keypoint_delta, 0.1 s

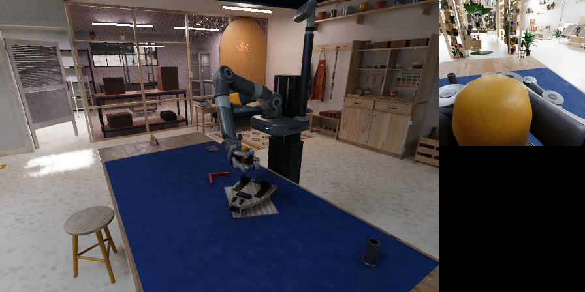R 119 419 924, 24 2 -97, -97 2 -24, 0, tips 0 -11 173, 30 -42 62, 0 4 175, -30 -41 63. Base. Camera 690, -1 33 94, 100 2 0

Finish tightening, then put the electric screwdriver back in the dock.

R530491464503501501503502501t500527489i500550462m500488350r500552460 B500500500
